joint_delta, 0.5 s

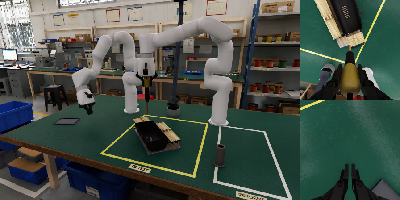R joints -18 -2 -28 147 34 52 -136, 345 -504 81, 20 45 -87, 90 -43 -1, 7. L joints 24 -1 39 107 0 73 -97, 276 -96 291, 1 0 -100, 34 -94 0, 34. Camera 1280 342 530, -88 -37 -30, -38 92 -2

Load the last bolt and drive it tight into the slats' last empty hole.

R511561521439284330968502 L500500500498500501500466
